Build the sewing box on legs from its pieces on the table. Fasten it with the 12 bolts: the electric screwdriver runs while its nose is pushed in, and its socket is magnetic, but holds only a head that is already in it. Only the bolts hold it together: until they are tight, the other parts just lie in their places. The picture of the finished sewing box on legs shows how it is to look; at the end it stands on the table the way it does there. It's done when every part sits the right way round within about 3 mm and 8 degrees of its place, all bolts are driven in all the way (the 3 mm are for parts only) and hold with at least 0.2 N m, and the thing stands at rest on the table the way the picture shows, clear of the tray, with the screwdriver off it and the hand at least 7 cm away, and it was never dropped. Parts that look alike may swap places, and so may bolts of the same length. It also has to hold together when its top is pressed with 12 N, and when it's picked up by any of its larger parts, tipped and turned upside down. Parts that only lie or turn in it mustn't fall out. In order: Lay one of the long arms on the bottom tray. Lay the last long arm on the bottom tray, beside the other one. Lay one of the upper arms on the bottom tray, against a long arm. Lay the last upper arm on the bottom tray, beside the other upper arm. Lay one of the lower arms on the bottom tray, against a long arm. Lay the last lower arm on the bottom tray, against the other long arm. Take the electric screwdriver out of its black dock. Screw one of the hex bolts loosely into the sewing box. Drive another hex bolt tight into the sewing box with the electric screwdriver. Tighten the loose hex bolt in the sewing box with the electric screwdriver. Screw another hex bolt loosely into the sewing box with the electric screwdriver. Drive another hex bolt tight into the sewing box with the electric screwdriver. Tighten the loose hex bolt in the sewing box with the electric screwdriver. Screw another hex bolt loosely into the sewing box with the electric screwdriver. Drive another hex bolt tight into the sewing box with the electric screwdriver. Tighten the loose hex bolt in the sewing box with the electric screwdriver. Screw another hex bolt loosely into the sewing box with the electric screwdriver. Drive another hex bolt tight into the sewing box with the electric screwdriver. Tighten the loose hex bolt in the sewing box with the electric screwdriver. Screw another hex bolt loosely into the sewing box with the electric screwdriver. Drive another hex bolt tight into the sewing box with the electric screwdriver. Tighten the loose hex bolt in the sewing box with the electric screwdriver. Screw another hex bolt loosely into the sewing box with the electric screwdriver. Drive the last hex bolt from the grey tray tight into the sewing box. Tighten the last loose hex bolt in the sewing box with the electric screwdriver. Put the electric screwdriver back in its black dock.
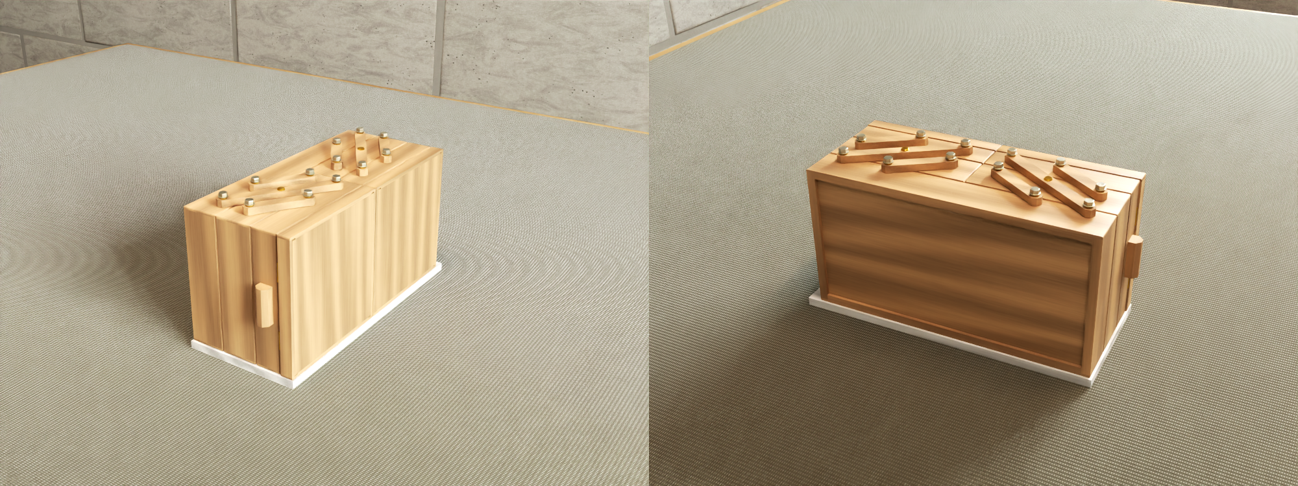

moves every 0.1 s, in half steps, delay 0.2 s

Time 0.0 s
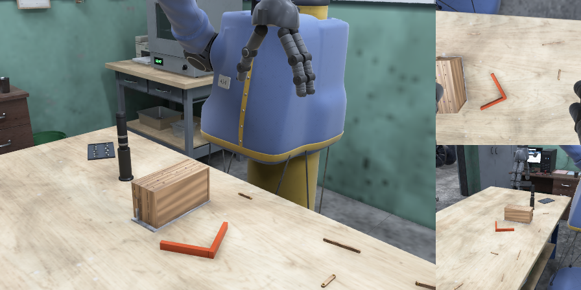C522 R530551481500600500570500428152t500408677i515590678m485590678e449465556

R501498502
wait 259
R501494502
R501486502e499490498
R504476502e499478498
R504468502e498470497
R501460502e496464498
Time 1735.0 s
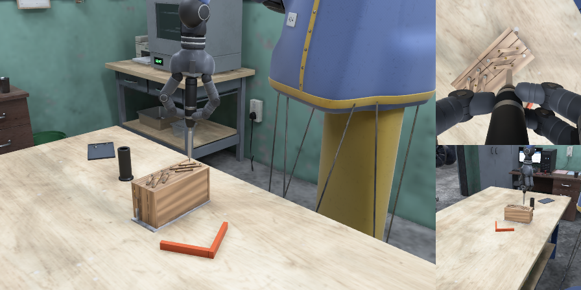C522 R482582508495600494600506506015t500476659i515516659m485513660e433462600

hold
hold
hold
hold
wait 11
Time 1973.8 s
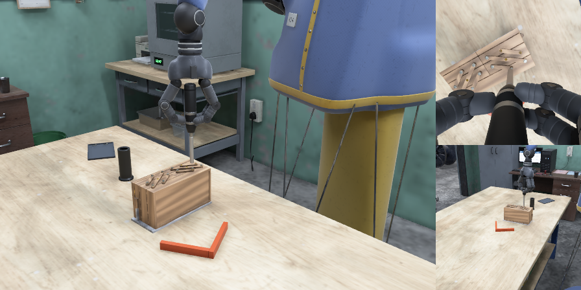C522 R482587508499600491596503527015t500477659i515515658m485513660e445438597

R504498498
Rm500491495
hold
hold
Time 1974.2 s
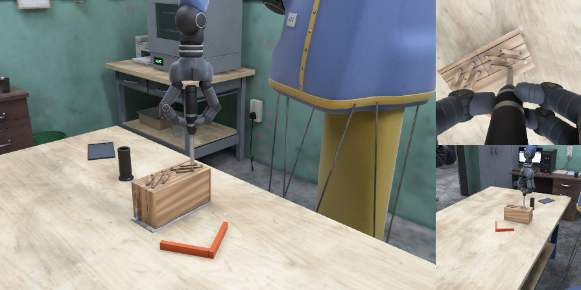C522 R482587508499600491596503529015t500477659i515515658m485513660e445439596

R502496500500498500500
hold
hold
Rm500490495
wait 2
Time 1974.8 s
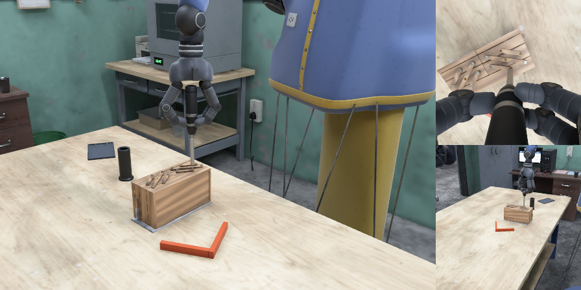C522 R482587508499600491596503529015t500476659i515515658m485513660e445439597

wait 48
Ri500490495
Rt500511495
hold
hold
hold
hold
hold
R502502498
R502508498
R502510498
R502508498
hold
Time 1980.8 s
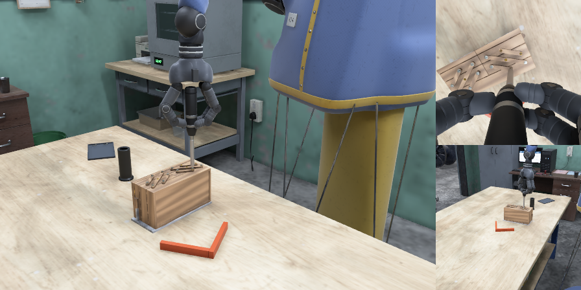C522 R482589508499600491596503529015t500476659i515515658m485513660e445440596

hold
R504498500
hold
hold
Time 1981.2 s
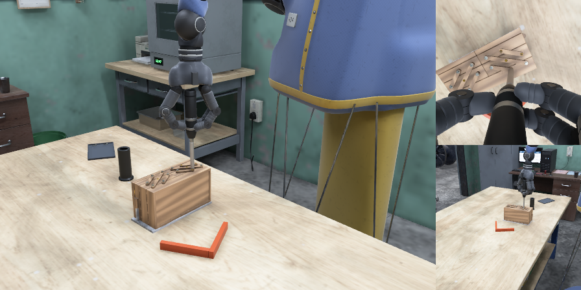C522 R482590508499600491596503529015t500476659i515515658m485513660e445441596

hold
hold
hold
hold
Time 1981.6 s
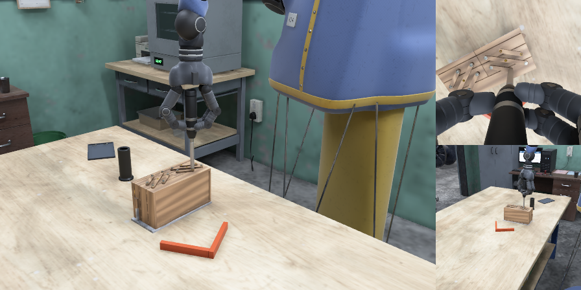C522 R482590508499600491596503529015t500476659i515515658m485513660e445441596

hold
hold
hold
hold
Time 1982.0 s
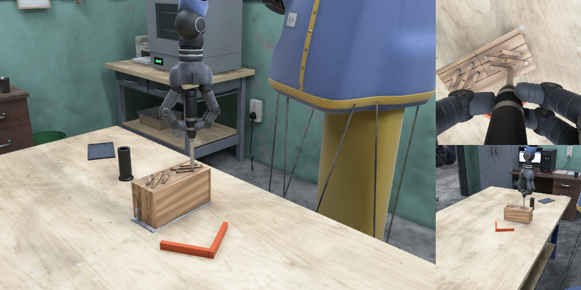C522 R482590508499600491596503529015t500476659i515515658m485513660e445441596

hold
hold
hold
hold
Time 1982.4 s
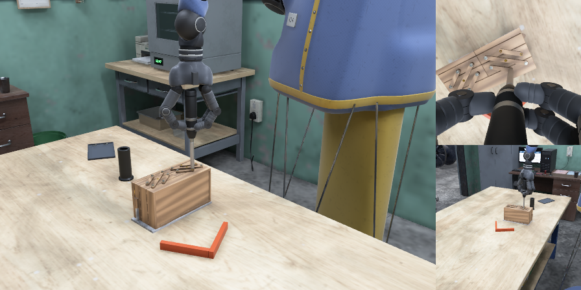C522 R482590508499600491596503529015t500476659i515515658m485513660e445441596

hold
hold
hold
hold
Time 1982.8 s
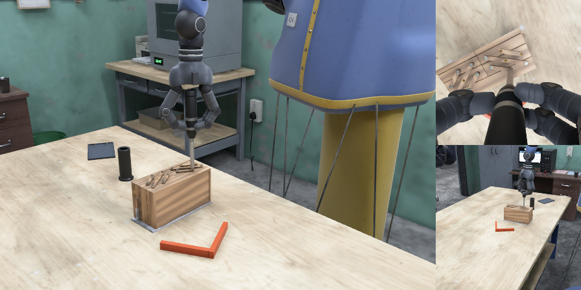C522 R482590508499600491596503529015t500476659i515515658m485513660e445441596

hold
hold
hold
hold
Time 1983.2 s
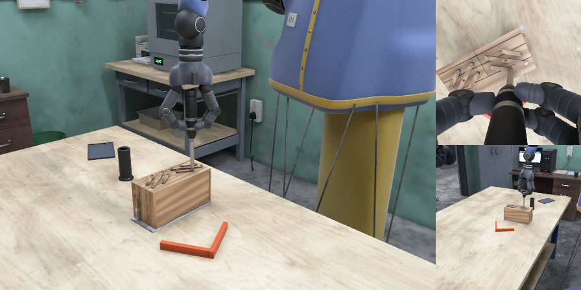C522 R482590508499600491596503529015t500476659i515515658m485513660e445441596

hold
hold
hold
hold
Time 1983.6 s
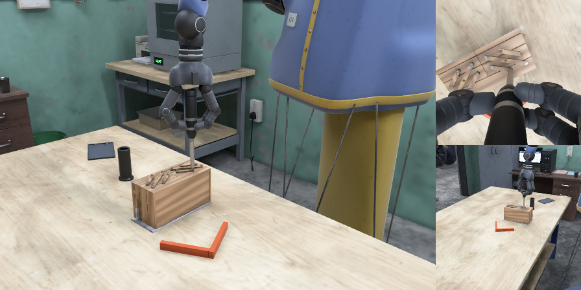C522 R482590508499600491596503529015t500476659i515515658m485513660e445441596

hold
hold
hold
hold
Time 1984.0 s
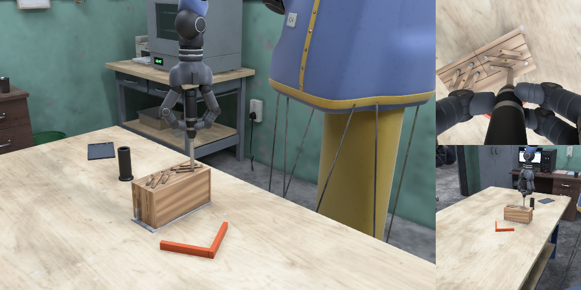C522 R482590508499600491596503529015t500476659i515515658m485513660e445441596

hold
hold
hold
hold
